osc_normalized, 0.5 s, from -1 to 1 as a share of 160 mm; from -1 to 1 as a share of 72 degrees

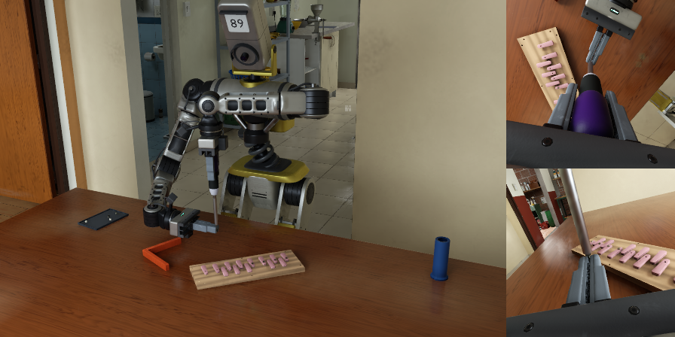R 450 59 85, -8 99 -6, 100 8 0, 2. L 451 66 261, -1 0 -100, -97 -26 1, 34. Base. Camera 1817 891 829, -84 -43 -33, -45 89 -2

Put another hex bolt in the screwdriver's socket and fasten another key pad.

[0.000, 0.000, 0.000, 0.000, 0.000, 0.000, 0.94, 0.002, -0.001, -0.036, 0.000, 0.000, 0.000, 0.56, 0.000, 0.000, 0.000]
